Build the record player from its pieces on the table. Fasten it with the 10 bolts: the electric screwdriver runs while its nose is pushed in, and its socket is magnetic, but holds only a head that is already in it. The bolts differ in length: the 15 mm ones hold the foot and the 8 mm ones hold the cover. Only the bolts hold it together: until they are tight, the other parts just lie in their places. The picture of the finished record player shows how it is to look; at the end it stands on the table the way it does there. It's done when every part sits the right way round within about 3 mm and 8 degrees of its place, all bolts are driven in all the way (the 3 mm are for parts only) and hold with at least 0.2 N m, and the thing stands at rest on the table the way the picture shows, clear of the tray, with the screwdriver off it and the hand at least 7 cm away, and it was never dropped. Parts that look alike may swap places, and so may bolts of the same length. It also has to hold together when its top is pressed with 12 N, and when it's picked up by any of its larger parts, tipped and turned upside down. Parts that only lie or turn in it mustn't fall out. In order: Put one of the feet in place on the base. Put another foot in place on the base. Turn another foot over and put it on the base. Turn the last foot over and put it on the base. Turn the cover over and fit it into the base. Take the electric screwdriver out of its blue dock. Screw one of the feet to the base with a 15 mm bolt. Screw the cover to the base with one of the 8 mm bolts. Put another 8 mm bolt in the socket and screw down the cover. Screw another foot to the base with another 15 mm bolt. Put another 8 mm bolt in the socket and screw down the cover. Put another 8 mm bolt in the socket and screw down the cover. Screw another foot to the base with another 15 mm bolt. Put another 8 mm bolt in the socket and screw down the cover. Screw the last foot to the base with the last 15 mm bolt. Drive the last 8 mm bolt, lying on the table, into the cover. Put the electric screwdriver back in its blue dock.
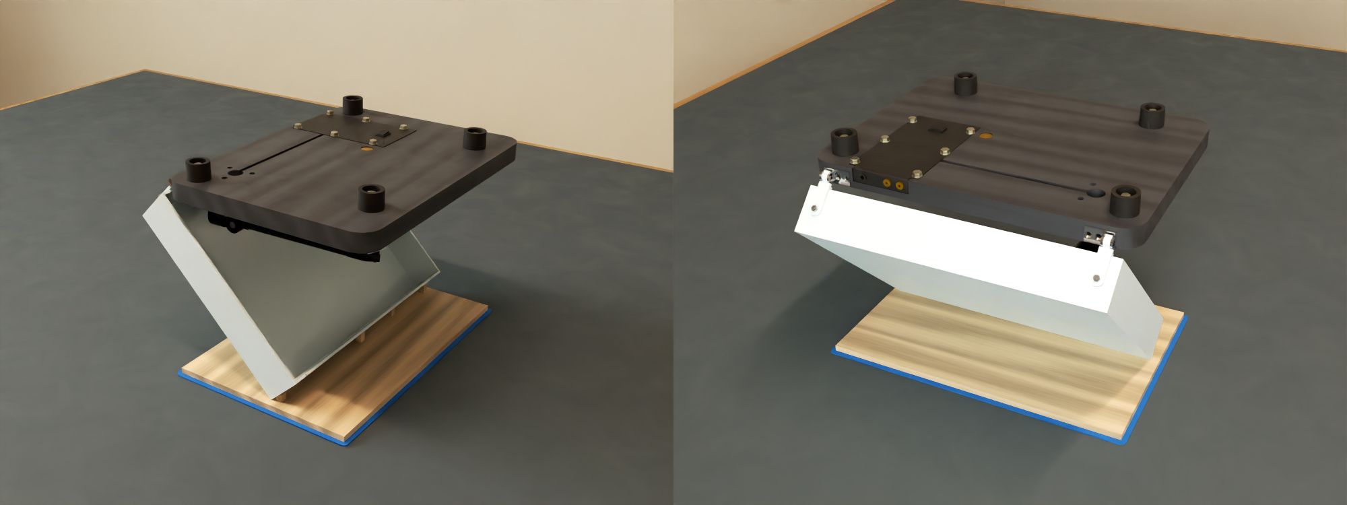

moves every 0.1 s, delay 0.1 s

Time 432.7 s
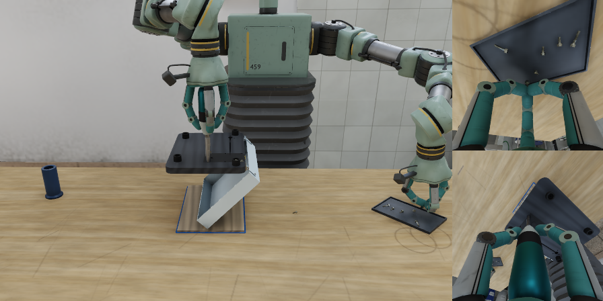C522 R490565452502600501489500599023t500481646i521510647m488509646e452510512 L626625462516599506424509565000t500508631i507495631m493496630e645548520

hold
R499511501i466482476m528481476
hold
hold
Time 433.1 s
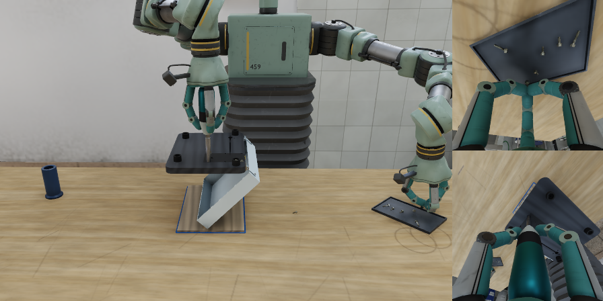C522 R490565452502600501489500599023t500481646i521511646m488509646e453510512 L626625462516599506424509565000t500508631i507495631m493496630e645548520

hold
hold
R498512502
hold
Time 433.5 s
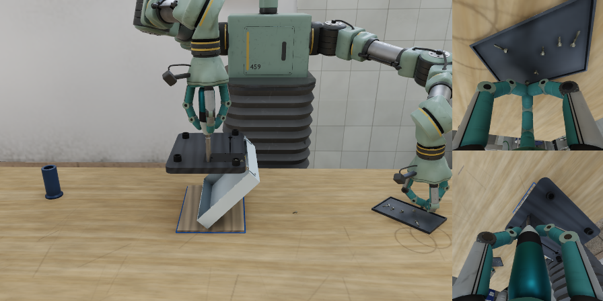C522 R490565452502600500489500599023t500481646i521511646m487509646e453510512 L626625462516599506424509565000t500508631i507495631m493496630e645548520

hold
R498512501
hold
hold
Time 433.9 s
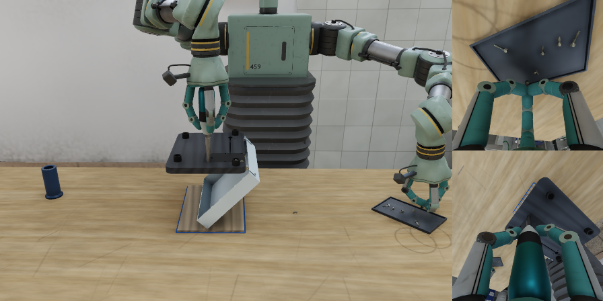C522 R490565452502600500489500599022t500481646i521511646m487509646e452510512 L626625462516599506424509565000t500508631i507495631m493496630e645548520

hold
Rm529482476
hold
hold
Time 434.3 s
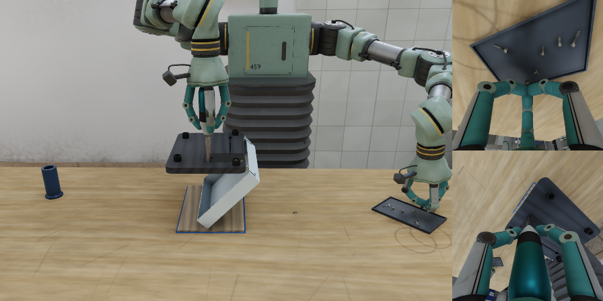C522 R490565452502600500489500599022t500481646i521511646m488509646e453510512 L626625462516599506424509565000t500508631i507495631m493496630e645548520

hold
hold
hold
hold
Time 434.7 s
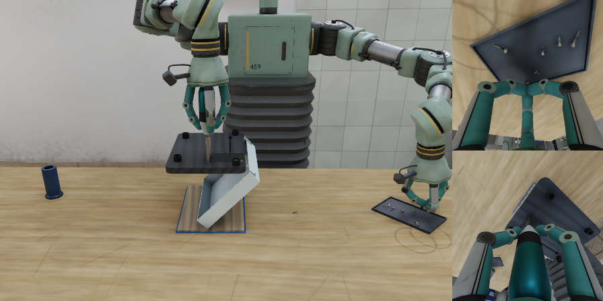C522 R490565452502600500489500599022t500481646i521511646m488509646e452510512 L626625462516599506424509565000t500508631i507495631m493496630e645548520

hold
hold
hold
hold
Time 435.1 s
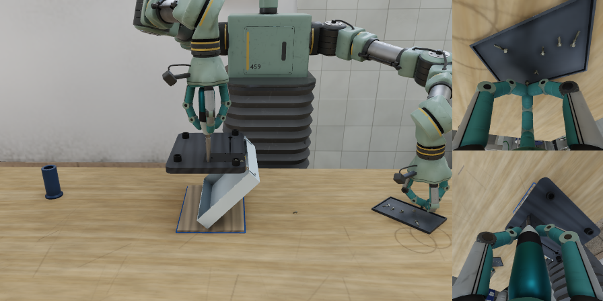C522 R490565452502600500489500599022t500481646i521511646m488509646e452510512 L626625462516599506424509565000t500508631i507495631m493496630e645548520

hold
hold
hold
hold
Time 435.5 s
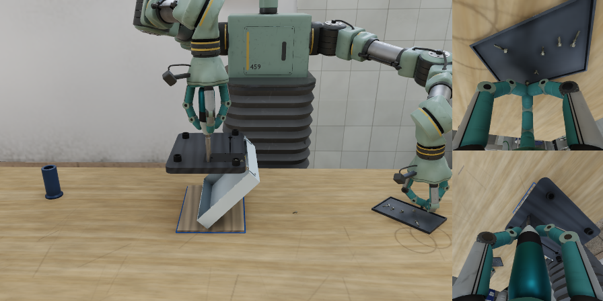C522 R490565452502600500489500599022t500481646i521511646m488509646e452510512 L626625462516599506424509565000t500508631i507495631m493496630e645548520

hold
hold
hold
hold
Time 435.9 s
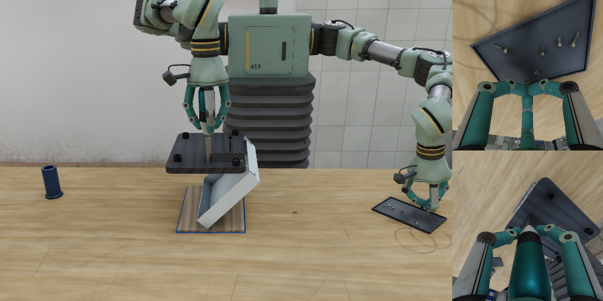C522 R490565452502600500489500599022t500481646i520511646m488509646e452510512 L626625462516599506424509565000t500508631i507495631m493496630e645548520

hold
hold
hold
hold
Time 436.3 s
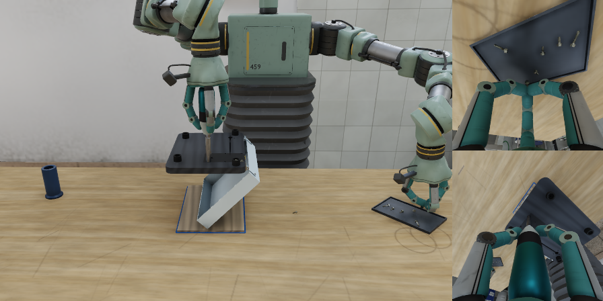C522 R490565452502600500489500599022t500481646i520511646m487509646e452510512 L626625462516599506424509565000t500508631i507495631m493496630e645548520

hold
hold
hold
hold
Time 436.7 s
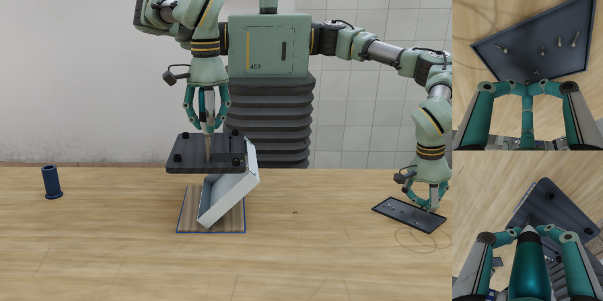C522 R490565452502600500489500599022t500481646i520511646m487509646e452510512 L626625462516599506424509565000t500508631i507495631m493496630e645548520

hold
hold
hold
hold
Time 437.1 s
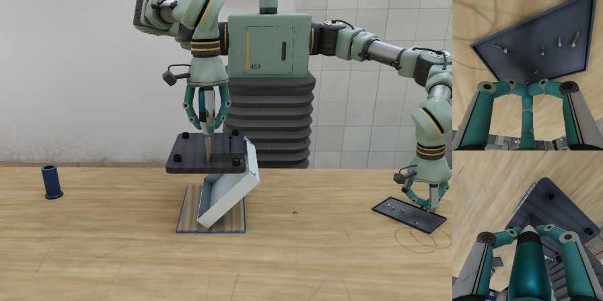C522 R490565452502600500489500599022t500481646i520511646m487509646e452510512 L626625462516599506424509565000t500508631i507495631m493496630e645548520

hold
hold
hold
hold
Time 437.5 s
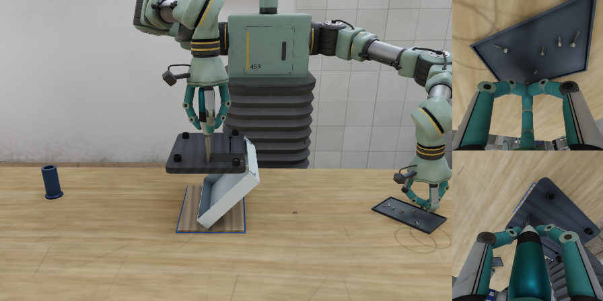C522 R490565452502600500489500599022t500481646i520511647m487509646e452510512 L626625462516599506424509565000t500508631i507495631m493496630e645548520

hold
hold
hold
hold
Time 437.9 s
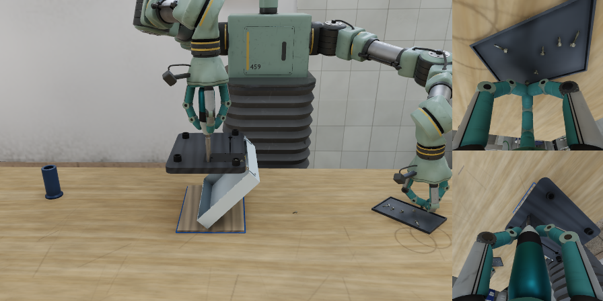C522 R490565452502600500489500599022t500481646i520511647m487509646e452510512 L626625462516599506424509565000t500508631i507495631m493496630e645548520

hold
hold
hold
hold
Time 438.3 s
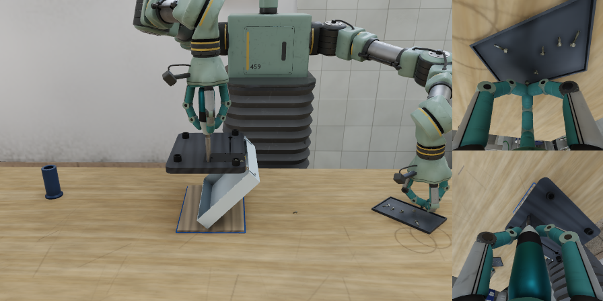C522 R490565452502600500489500599022t500481646i520511647m487509646e452510512 L626625462516599506424509565000t500508631i507495631m493496630e645548520

hold
hold
hold
hold
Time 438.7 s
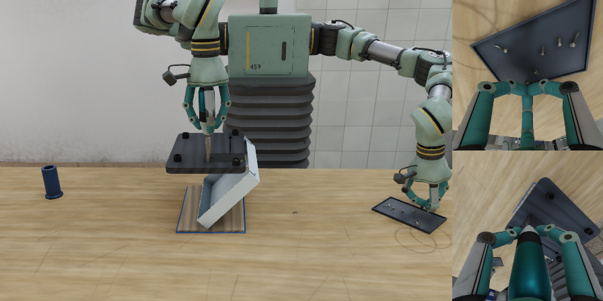C522 R490565452502600500489500599022t500481646i520512647m487509646e452510512 L626625462516599506424509565000t500508631i507495631m493496630e645548520

hold
hold
hold
hold
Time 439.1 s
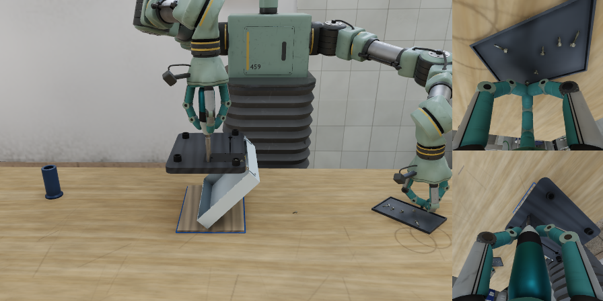C522 R490565452502600500489500599022t500481646i520512647m487509646e452510512 L626625462516599506424509565000t500508631i507495631m493496630e645548520

hold
hold
hold
hold
